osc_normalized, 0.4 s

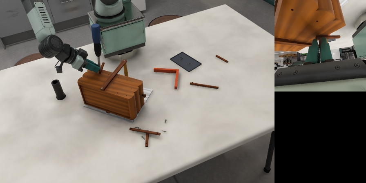R 316 -213 187, 0 67 -74, -100 -1 0, 10. Camera 1240 -337 920, -67 22 -70, 39 92 -8

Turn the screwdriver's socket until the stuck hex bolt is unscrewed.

[0.019, 0.005, 0.002, 0.002, 0.008, 0.457, 0.99]
